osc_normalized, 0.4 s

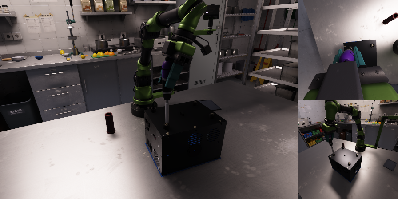R 454 -109 350, 0 -39 -92, -100 5 -2, 34. Camera 886 -369 524, -83 38 -42, 43 90 -3

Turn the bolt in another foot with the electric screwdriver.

[0.001, 0.000, -0.023, 0.000, 0.000, 0.000, 1.00]
